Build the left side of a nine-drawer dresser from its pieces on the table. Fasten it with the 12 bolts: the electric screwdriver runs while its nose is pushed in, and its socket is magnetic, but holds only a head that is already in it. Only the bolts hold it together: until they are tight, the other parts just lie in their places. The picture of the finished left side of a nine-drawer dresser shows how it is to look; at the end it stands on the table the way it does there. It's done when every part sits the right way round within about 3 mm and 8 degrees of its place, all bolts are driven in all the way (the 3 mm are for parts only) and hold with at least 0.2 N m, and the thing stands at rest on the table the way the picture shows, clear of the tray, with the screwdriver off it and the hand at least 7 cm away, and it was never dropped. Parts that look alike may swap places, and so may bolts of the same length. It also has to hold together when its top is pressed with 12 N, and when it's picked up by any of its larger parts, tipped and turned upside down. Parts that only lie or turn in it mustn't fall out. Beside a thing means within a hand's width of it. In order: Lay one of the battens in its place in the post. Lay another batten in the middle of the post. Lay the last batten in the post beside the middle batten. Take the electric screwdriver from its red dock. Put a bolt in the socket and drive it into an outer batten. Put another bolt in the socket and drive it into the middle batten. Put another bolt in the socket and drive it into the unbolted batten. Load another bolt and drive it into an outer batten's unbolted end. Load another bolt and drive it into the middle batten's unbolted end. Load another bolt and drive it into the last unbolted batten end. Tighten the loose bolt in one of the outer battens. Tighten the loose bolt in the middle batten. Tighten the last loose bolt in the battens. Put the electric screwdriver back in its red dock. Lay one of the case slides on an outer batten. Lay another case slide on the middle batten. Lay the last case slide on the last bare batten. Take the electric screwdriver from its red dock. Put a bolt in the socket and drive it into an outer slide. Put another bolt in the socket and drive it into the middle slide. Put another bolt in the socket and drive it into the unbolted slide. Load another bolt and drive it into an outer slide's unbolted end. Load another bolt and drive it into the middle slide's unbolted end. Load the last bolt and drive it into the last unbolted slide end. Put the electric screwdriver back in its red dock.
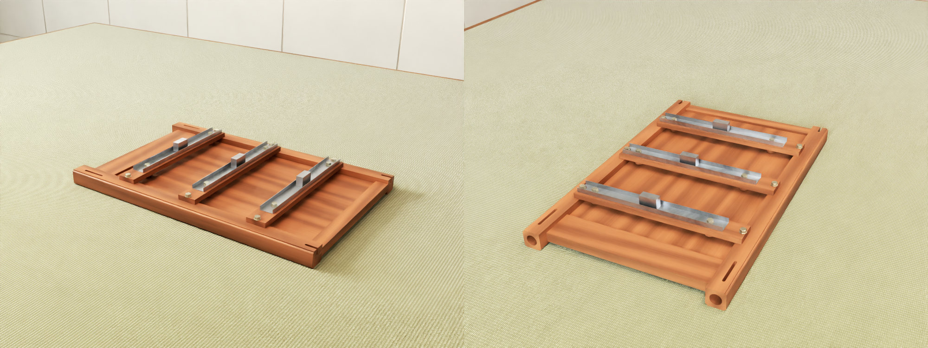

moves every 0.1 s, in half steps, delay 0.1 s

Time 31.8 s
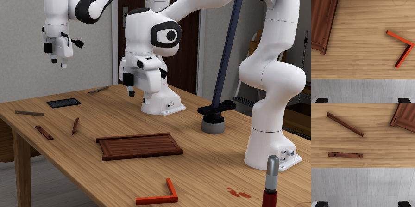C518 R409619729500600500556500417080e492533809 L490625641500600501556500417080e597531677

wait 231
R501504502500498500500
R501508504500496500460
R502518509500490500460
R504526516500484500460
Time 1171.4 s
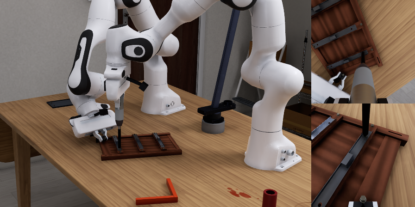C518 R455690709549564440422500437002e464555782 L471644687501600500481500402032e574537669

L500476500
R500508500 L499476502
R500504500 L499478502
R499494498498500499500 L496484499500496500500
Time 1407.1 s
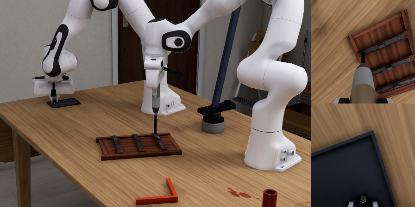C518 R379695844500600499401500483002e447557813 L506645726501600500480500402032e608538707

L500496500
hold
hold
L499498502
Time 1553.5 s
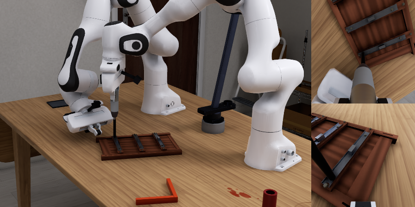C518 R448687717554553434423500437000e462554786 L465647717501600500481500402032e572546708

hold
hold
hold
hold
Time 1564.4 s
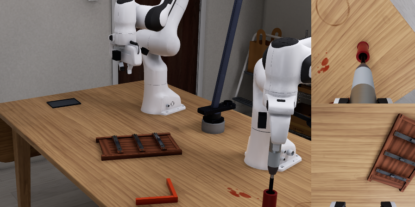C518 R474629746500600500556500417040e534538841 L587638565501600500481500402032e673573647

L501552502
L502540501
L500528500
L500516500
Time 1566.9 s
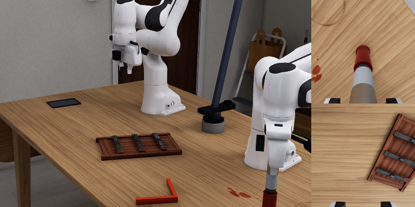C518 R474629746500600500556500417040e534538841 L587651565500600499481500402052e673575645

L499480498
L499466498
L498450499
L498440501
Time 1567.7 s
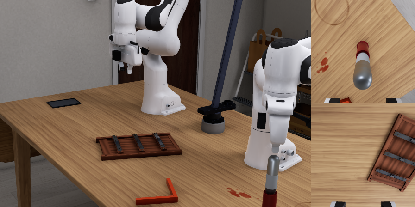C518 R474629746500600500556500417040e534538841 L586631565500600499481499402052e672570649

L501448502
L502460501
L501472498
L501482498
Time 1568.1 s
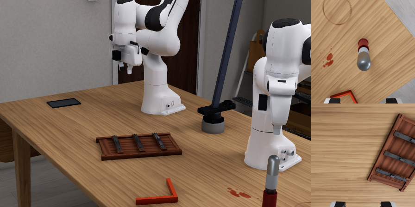C518 R474629746500600500556500417040e534538841 L586620565500600499481499402052e671568650

L498492499
hold
hold
hold
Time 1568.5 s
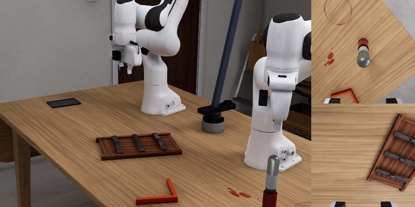C518 R474629746500600500556500417040e534538841 L586618565500600499480499402052e671568650

hold
hold
hold
hold
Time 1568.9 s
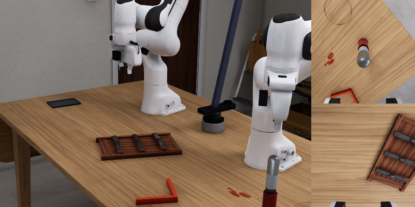C518 R474629746500600500556500417040e534538841 L586618565500600499481500402052e671568650

hold
hold
hold
hold
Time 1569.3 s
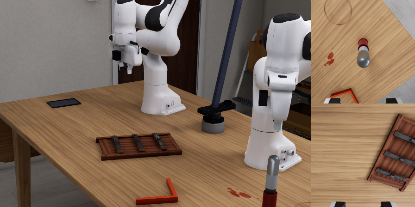C518 R474629746500600500556500417040e534538841 L586618565500600499481499402052e671568650

done
